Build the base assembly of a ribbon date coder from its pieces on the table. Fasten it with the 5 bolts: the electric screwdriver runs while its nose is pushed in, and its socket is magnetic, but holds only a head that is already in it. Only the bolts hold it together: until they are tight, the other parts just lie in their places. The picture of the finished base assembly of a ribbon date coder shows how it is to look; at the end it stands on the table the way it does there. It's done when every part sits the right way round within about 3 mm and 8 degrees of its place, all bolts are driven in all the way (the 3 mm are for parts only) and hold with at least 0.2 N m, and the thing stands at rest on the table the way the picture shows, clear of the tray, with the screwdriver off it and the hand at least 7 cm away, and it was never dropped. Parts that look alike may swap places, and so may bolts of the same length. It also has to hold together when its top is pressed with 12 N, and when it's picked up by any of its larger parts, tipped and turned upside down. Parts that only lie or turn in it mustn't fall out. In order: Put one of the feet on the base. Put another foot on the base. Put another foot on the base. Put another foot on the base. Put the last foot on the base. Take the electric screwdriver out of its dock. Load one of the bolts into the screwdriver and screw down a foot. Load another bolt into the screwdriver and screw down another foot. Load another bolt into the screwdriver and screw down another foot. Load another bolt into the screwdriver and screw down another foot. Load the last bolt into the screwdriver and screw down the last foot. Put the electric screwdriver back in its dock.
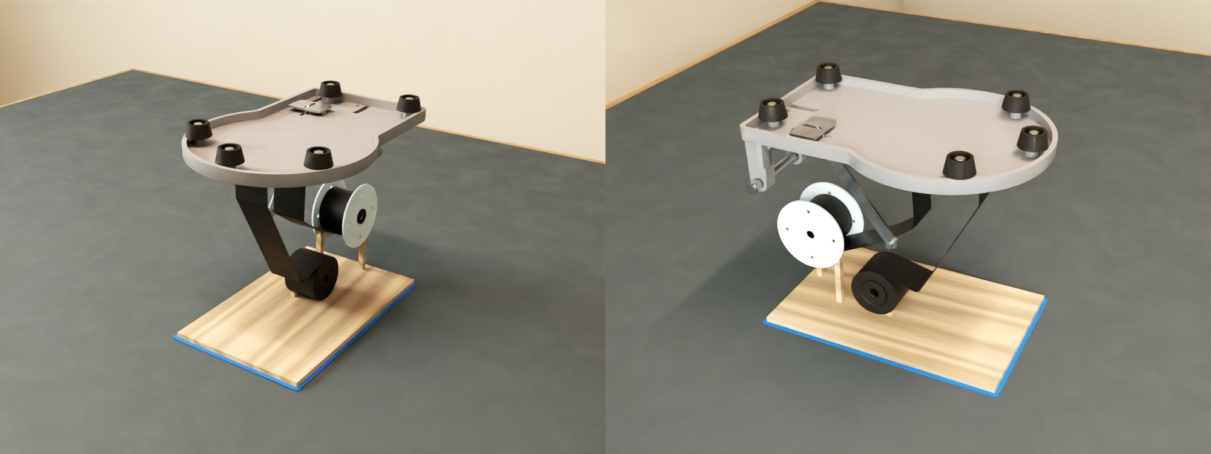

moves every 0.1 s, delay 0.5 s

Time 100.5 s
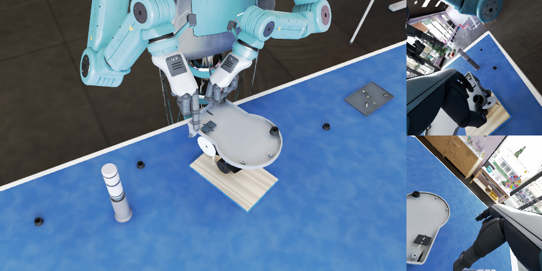C551 R488665400500600500543500410072t515488623i515605624m506544574e434672441 L511695438500600500570500571019t517477607i517430607m506457574e578675499

L548507514
L548512512t500501500
L547516510
L546519510
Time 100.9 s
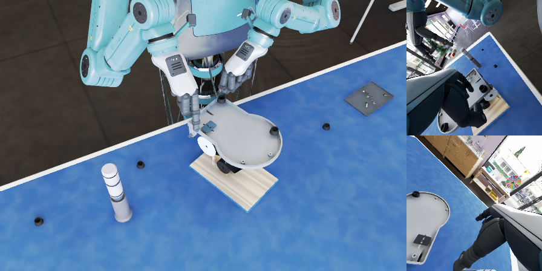C551 R488665400500600500543500410072t515488623i515605624m506544574e434672441 L522689442500600500570500571019t517477607i517429607m506457574e585673501

L545520511
L545521511i500499500
L545523510
L544525509
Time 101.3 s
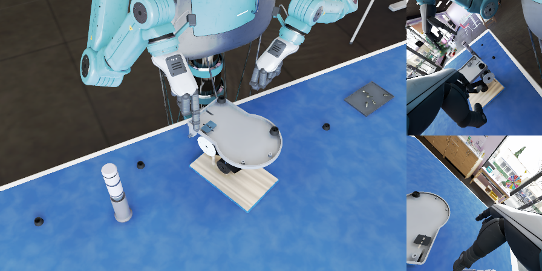C551 R488665400500600500543500410072t515488623i515605624m506544574e434672441 L543692447500600500570500571020t517477607i517429607m506457574e600671514

L544527509
L543529508t500501500
L542531508
L541532507e500498510
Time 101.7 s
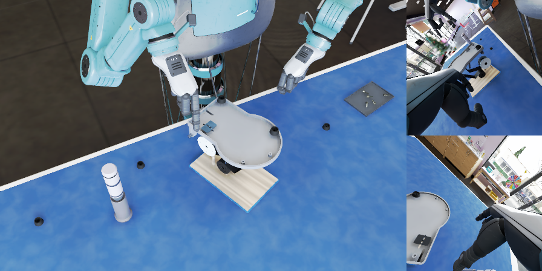C551 R488665400500600500543500410072t515488623i515605624m506544574e434672441 L562701451500600500570500571020t517478607i517428607m506457574e610665529

L539535506
L535537504
L525536500
L513532495
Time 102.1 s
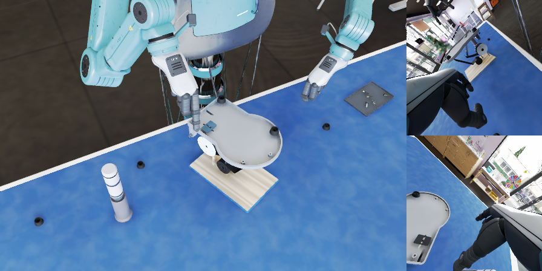C551 R488665400500600500543500410072t515488623i515605624m506544574e434672441 L578711454500600500570500571021t517478607i517428607m506457574e616660538

L500522493
L493511493
L494503496
hold
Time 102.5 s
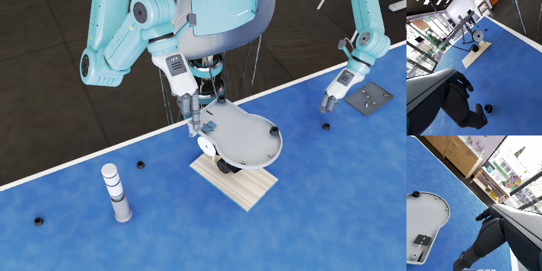C551 R488665400500600500543500410072t515488623i515605624m506544574e434672442 L595726456499600500570500571021t517479607i517428607m506457574e615660540

L499500500
hold
hold
hold
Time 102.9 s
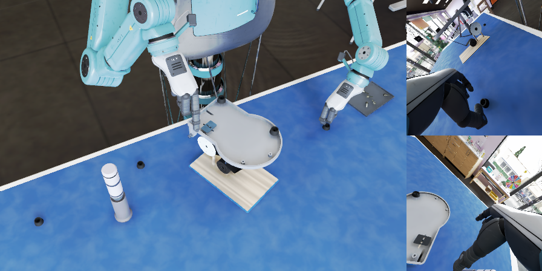C551 R488665400500600500543500410072t515488623i515605624m506544574e434672442 L596736454500600500570500571021t517479607i517428607m506457574e612664536

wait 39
L501505500
L502511499
L501516499
L501517499
L501516499
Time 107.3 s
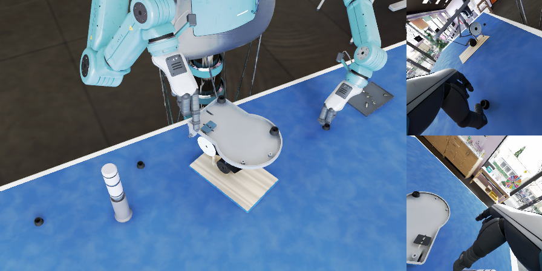C551 R488665400500600500543500410072t515488623i515605624m506544574e434672442 L596736453500600500570500571021t517479607i517428607m506457574e611665536

L500513499
L499510499
L500508500
L500505500
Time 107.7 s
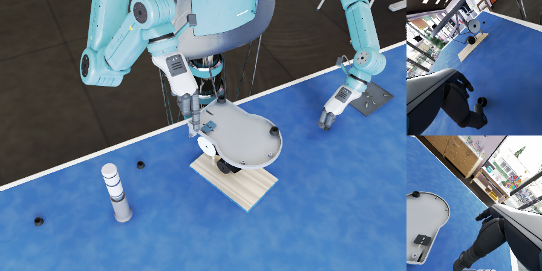C551 R488665400500600500543500410072t515488623i515605624m506544574e434672442 L596741453500600500570500571021t517479607i517428607m506457574e610666534

hold
hold
Lt500498500i500502500
Lt500495500i500505500
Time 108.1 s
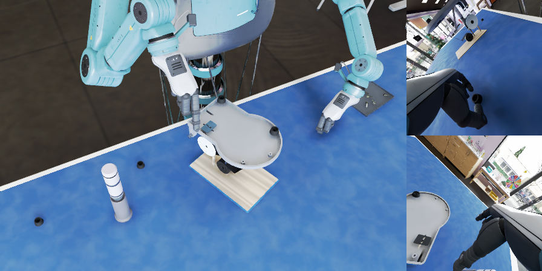C551 R488665400500600500543500410072t515488623i515605624m506544574e434672442 L596746453500600500570500571021t517479607i517428607m506457574e607668532

hold
Lt500496500i500505500
Li500505500
Lt500498500i500505500
Lt501498500i501505500
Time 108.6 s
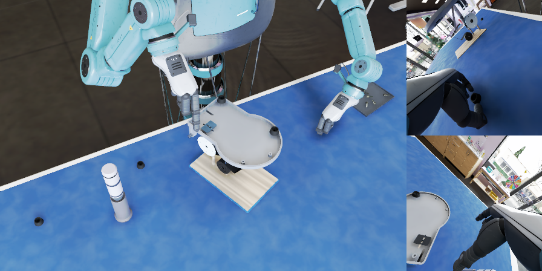C551 R488665400500600500543500410072t515488623i515605624m506544574e434672442 L596747453500600500570500571020t517478607i517429607m506457574e607668532

Lt501497500i501505500
Lt501497500i501505500
Lt500501499i500501499
Lt500498498i500502498m500500499
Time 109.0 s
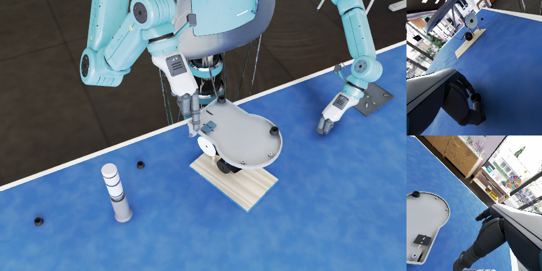C551 R488665400500600500543500410072t515488623i515605624m506544574e434672442 L596747453500600500570500571013t517473607i517434608m506457574e607668532

Lt500496497i501504497m500500497
Lt500494498i501505498
Lm500500497
Li501507497m500500497
Lm500500497
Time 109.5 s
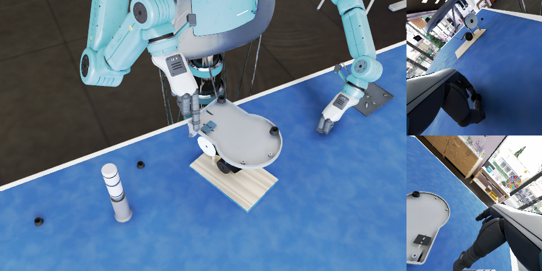C551 R488665400500600500543500410072t515488623i515605624m506544574e434672442 L596747453500600500570500571009t518472607i518439608m506457574e607668532

Lm500500497
Lm500500497
Lm500500497
Lm500500497
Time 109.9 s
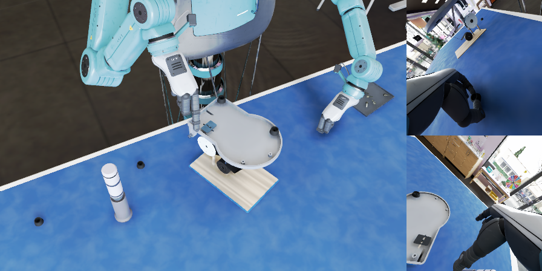C551 R488665400500600500543500410072t515488623i515605624m506544574e434672442 L596747453500600500570500571008t518471607i518438608m506457572e607668532

Lm500500497
Lm500499498
Lm500499498
hold
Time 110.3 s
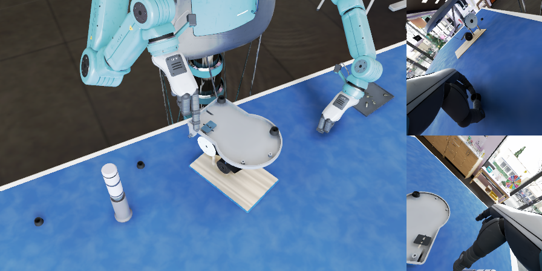C551 R488665400500600500543500410072t515488623i515605624m506544574e434672442 L596747453500600500570500571008t518470607i518438608m506456568e607668532

Lm500499499
hold
hold
hold
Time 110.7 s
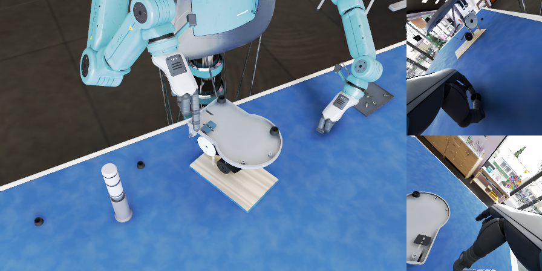C551 R488665400500600500543500410072t515488623i515605624m506544574e434672442 L596747453500600500570500571009t518470607i518438608m506455563e607668532

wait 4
L500499500
L500492500
L501486498
L502483486
L502482473
L497478464
L490473460
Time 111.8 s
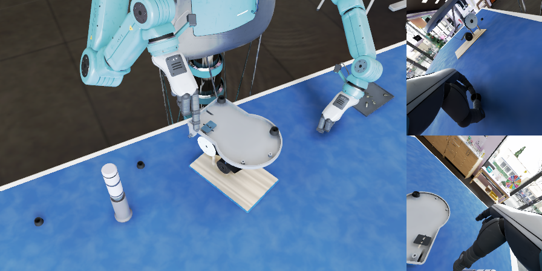C551 R488665400500600500543500410072t515488623i515605624m506544574e434672442 L596746453500600500570500571009t518470607i518438608m506455562e607668532

L485469460
L481468461
L478468462
L477468463
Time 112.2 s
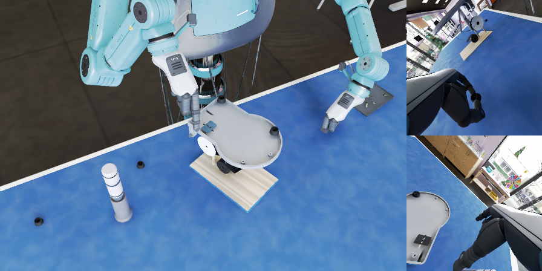C551 R488665400500600500543500410072t515488623i515605624m506544574e434672442 L597739445500600500570500571009t518470607i518438608m506455562e608667528

L476468464
L475469465
L473469465
L470469466
